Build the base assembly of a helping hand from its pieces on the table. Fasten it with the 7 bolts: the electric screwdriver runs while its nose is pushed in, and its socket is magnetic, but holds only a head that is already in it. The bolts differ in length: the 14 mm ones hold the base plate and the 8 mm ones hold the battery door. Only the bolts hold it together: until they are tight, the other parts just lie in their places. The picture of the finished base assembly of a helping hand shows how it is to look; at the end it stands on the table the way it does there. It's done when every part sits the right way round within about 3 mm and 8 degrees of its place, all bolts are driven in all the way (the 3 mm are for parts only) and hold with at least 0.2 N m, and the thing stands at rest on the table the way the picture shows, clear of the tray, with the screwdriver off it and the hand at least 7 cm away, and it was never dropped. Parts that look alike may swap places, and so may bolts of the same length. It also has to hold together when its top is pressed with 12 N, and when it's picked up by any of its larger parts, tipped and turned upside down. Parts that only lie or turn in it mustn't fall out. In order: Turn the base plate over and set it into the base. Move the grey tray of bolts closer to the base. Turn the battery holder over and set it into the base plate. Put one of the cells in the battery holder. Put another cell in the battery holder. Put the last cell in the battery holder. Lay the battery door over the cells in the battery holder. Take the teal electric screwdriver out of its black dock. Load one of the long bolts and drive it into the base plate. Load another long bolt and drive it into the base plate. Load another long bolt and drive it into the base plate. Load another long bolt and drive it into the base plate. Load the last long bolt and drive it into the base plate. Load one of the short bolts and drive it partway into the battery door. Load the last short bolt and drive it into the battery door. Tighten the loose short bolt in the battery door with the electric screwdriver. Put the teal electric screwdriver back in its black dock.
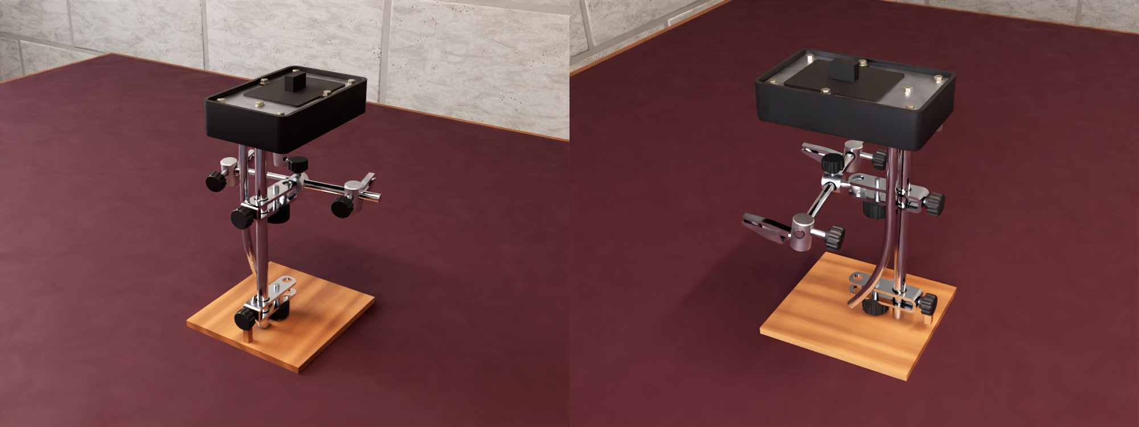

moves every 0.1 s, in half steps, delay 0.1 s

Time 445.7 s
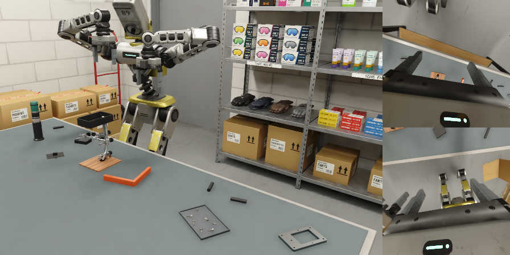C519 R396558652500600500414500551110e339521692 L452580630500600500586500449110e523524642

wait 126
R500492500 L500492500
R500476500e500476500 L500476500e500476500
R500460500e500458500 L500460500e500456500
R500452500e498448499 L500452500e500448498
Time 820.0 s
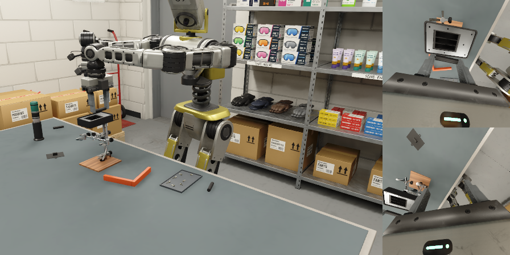C519 R391582607500600500494500600084e386544677 L412588553501600502560498580054e483537540

L480516510499494502500
L492518502
L496514501
hold
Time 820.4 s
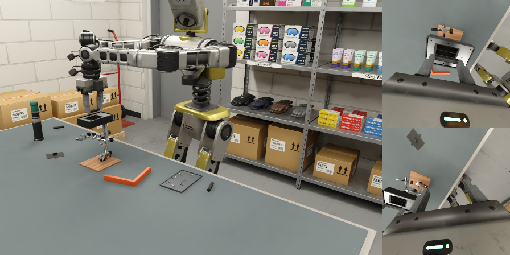C519 R391582607500600500494500600084e386544677 L407590555500600500555500583054e478538545

hold
hold
hold
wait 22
L500500500498500501500
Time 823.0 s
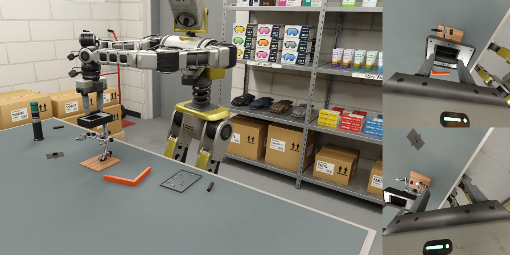C519 R391582607500600500494500600084e386544677 L407591555500600500556500583054e478538545

L499502498496500501500
L499506496493500504500
L497510497492502507500
L497510497492502507500
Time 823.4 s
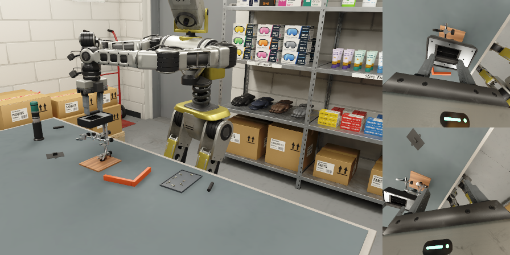C519 R391582607500600500494500600084e386544677 L407592555498600497556504583054e479538544

L498508499493500504500
L499506498
hold
hold
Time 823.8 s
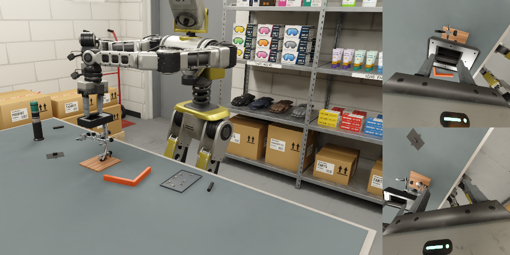C519 R391582607500600500494500600084e386544677 L406594554495600492556509583054e479539543

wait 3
L500502500
L500504500
L500506500
L500508500
L500508500
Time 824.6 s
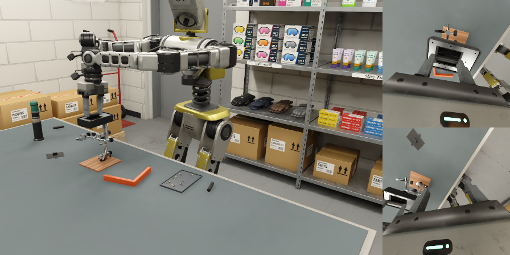C519 R391582607500600500494500600084e386544677 L406594554495600493556509583054e480539543

L501504502
hold
L501500504
L503500503
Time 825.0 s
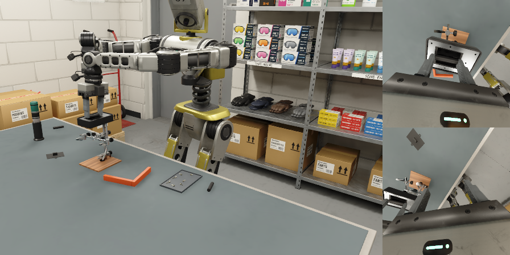C519 R391582607500600500494500600084e386544677 L406595555495600493556509583054e480540543

L503500503
L502500501
L503500503
hold
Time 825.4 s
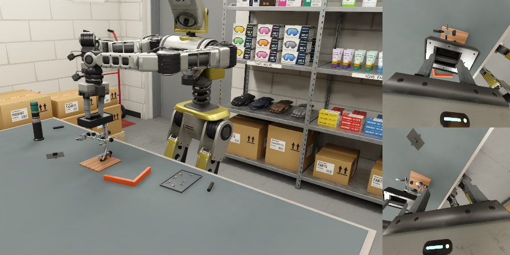C519 R391582607500600500494500600084e386544677 L407595555495600493556509583054e480540543

L500500500
hold
hold
hold
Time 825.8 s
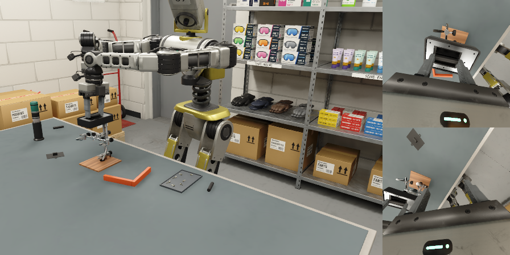C519 R391582607500600500494500600084e386544677 L407595555495600493556509583054e480540543

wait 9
L501502502503500497500
L499502502505500496500
L499504502507500496500
L499504502509500495500
L501504502507500496500
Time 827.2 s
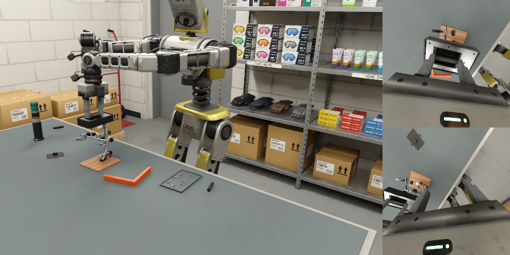C519 R391582607500600500494500600084e386544677 L407596555497600496556505583054e479540544

L501504502505500496500
L501504502
L501506502
L501506502
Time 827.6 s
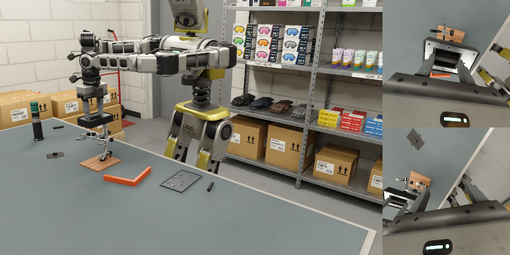C519 R391582607500600500494500600084e386544677 L407597555500600500556500583054e478541545

L500500500
L501500502
hold
hold
hold
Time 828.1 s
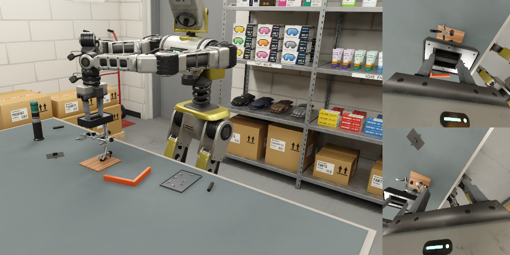C519 R391582607500600500494500600084e386544677 L407597555500600500556500583054e478541545

L500500500
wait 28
L501500502
hold
L502500501
hold
hold
hold
hold
hold
hold
L500500500499502498500
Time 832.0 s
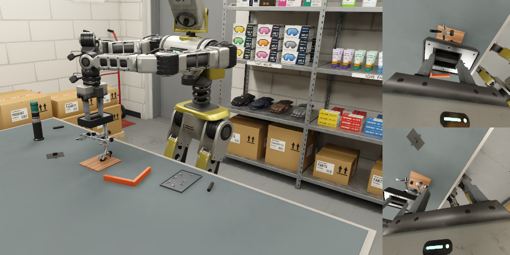C519 R391582607500600500494500600084e386544677 L407597556500600500556500583054e478541545

L500500500498502492500
L502500499494500487500
L502498501491500484500
L502498501489500483500
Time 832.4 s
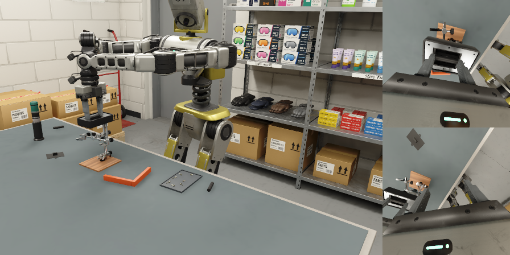C519 R391582607500600500494500600084e386544677 L407596555506600497556499583054e476541548

L502498501489500484500
L502498501493500490500
hold
hold
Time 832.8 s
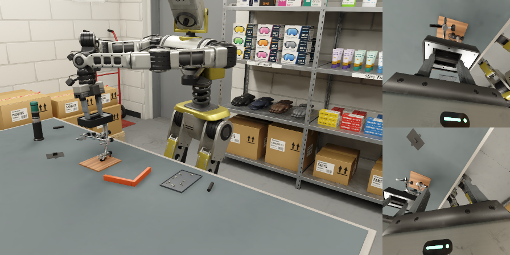C519 R391582607500600500494500600084e386544677 L407596556515598490556500583054e471540556

L500500500499500498500
hold
hold
L502500501500500500514
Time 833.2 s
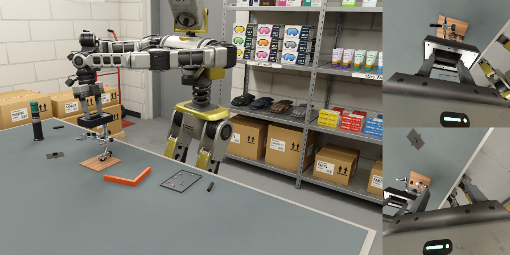C519 R391582607500600500494500600084e386544677 L407596555516598490556500583054e470540557

L502500501500500500508
hold
L499500498
hold
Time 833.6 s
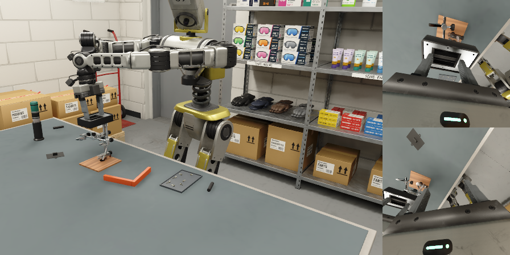C519 R391582607500600500494500600084e386544677 L407596556515598490556500583062e470540557

L500496500
L500494500
L498486501504500505500
L496476501510500514500
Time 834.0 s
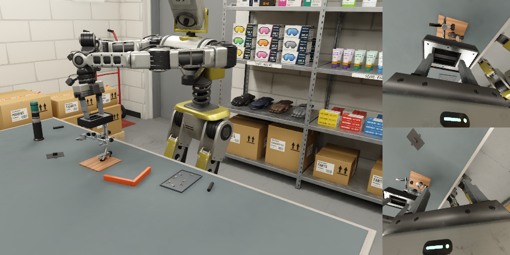C519 R391582607500600500494500600084e386544677 L407595556515598490556500583062e470539557

L496472501514500519500
L497476503514500521500
L497484503511500516500
hold
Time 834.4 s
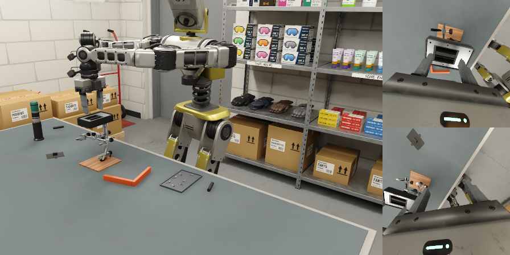C519 R391582607500600500494500600084e386544677 L406590556502600499556500583062e476538548

hold
hold
hold
hold
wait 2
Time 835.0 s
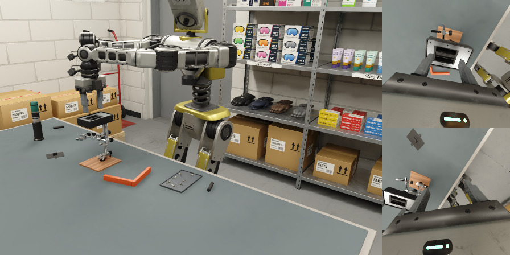C519 R391582607500600500494500600084e386544677 L406590556501600500556499583062e477537546

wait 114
L502498499
L506496498500500500506
L521498492
L539504482500498500500
L560514472500496500500
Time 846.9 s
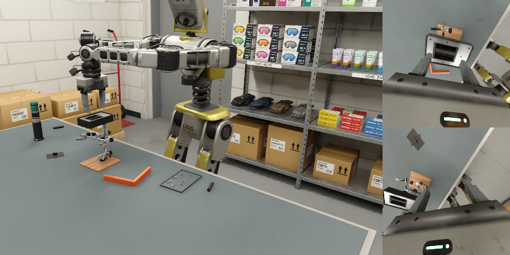C519 R391582607500600500494500600084e386544677 L409589555500600500556500583068e479537544

L578524467500494500500
L587530464500494500500
L591532463499494498500
L591532463501494498500
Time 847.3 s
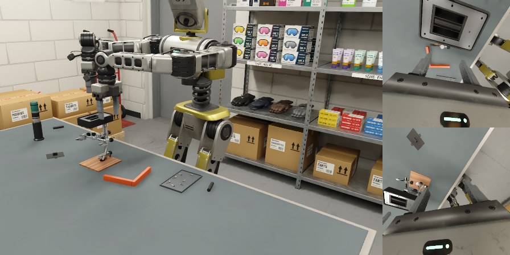C519 R391582607500600500494500600084e386544677 L425594548500600500553500585068e493540531

L591532463502494499500
L591532463500494500500
L589534463499494498500
L589534463501494498500
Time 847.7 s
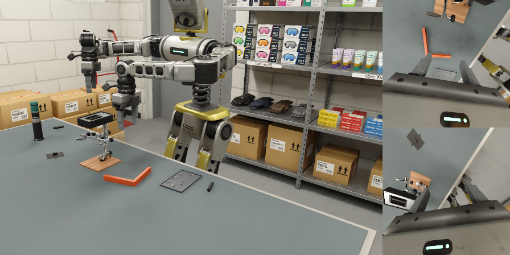C519 R391582607500600500494500600084e386544677 L445601540500600500549500587068e512543521

L591534463502494499500
L591534463500494500500
L589532463499494498500
L589532461499494498500
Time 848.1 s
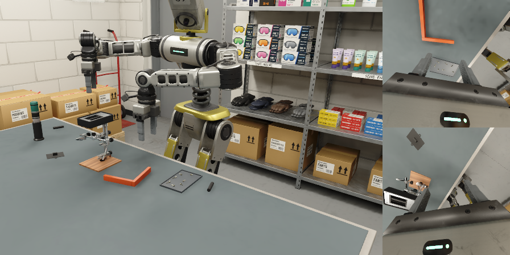C519 R391582607500600500494500600084e386544677 L464608532500600500545500589068e532546518

L591532461
L591532461500496500500
L591532463500494500500
L589532463500494500500
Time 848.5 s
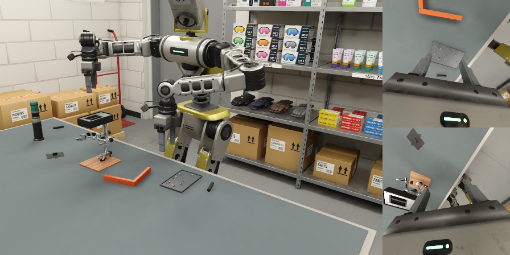C519 R391582607500600500494500600084e386544677 L483615524500600500542500591068e551547519

L587532464500494500500
L589532463500494500500
L589532463500494500500
L589532463500494500500
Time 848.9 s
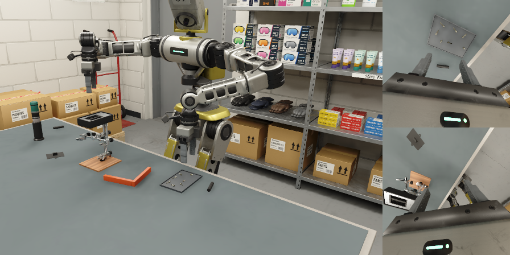C519 R391582607500600500494500600084e386544677 L502622516500600500538500593068e569546525

L591532463499494498500
L591532461499494498500
L589534461500494500500
L578536467500494500500
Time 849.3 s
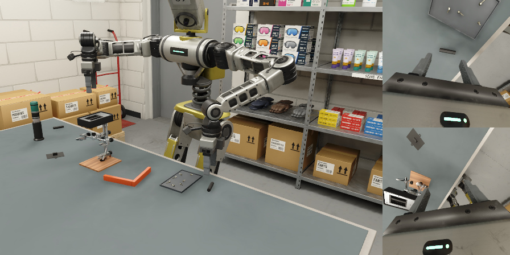C519 R391582607500600500494500600084e386544677 L521629508500600500533500594068e580543532

L562538476
L539538484500498500500
L522536491
L510530497
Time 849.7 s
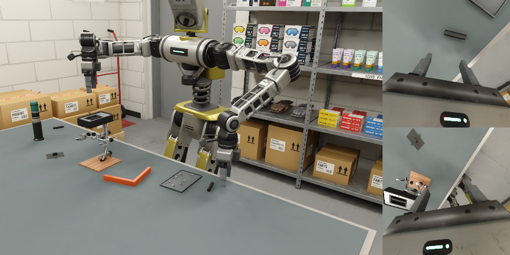C519 R391582607500600500494500600084e386544677 L533637503500600500531500595068e584542535

L502520499
L500510500
L498504501
hold
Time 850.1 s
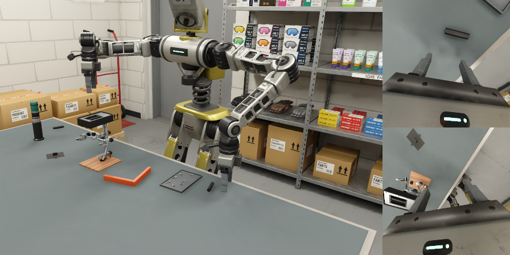C519 R391582607500600500494500600084e386544677 L534641503500600500531500595068e583543534

L500500500
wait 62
L496500501501500504500
L493500504503500510500
L486502508506500519500
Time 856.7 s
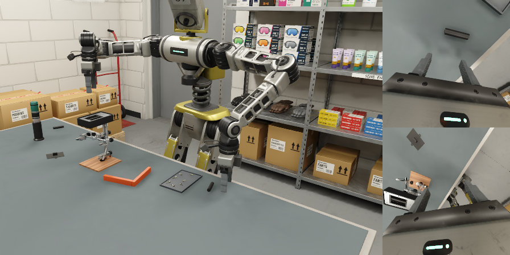C519 R391582607500600500494500600084e386544677 L533641503499600500531500595068e583543534

L478502511509500531500
L472502512514498540500
L470500513515498544500
L469500515512500542500
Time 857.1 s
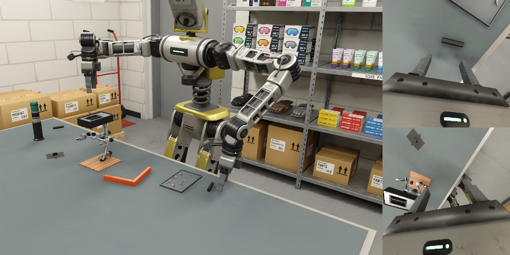C519 R391582607500600500494500600084e386544677 L529641505479597507531500595068e585542535

L469500515512500540500
L472502512509500531500
L476506511506500521500
L480506510503500512500
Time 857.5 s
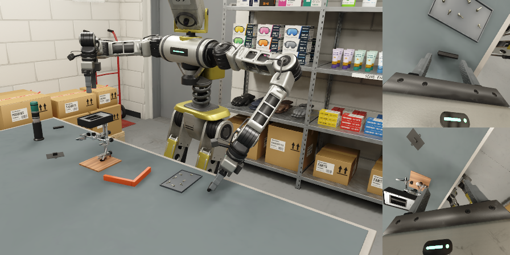C519 R391582607500600500494500600084e386544677 L523642508453587515530500595068e585542535

L487506506
hold
L499502502
hold
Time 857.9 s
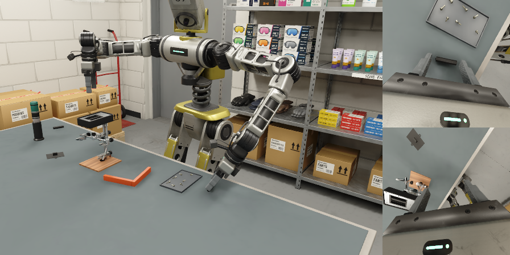C519 R391582607500600500494500600084e386544677 L520643510449584516530500595068e584543534

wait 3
L500504500
L500508500
L500510500
L500510500
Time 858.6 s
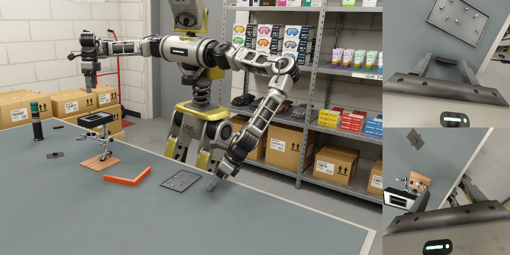C519 R391582607500600500494500600084e386544677 L520644510449584516531500595068e583544534

L500508500
L500508500
L500510500
L500508500
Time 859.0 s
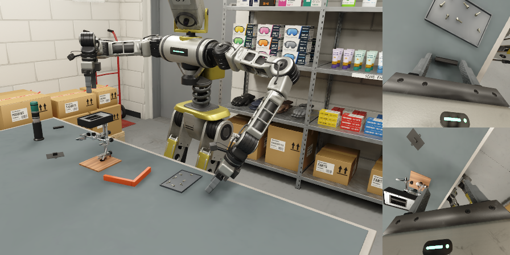C519 R391582607500600500494500600084e386544677 L520645510449584516530500595068e582545533

L500500500
hold
hold
hold
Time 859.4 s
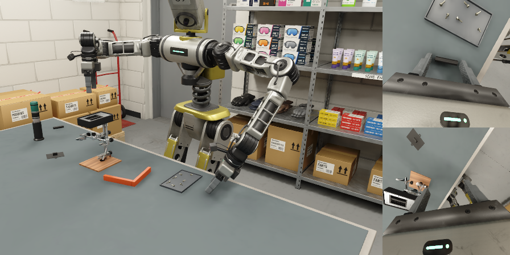C519 R391582607500600500494500600084e386544677 L520646510449584516530500595068e582545533

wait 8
L500500500500500500492
hold
L500500500500500500492
hold
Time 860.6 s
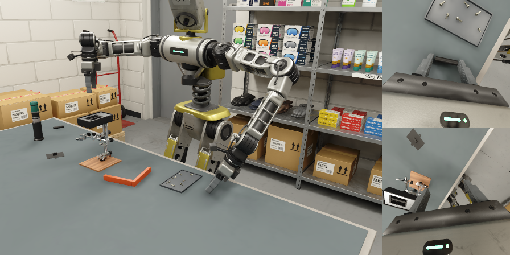C519 R391582607500600500494500600084e386544677 L520646510449584516530500595060e582545533

L500500500500500500492
hold
L500500500500500500492
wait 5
L500498500
L500492500
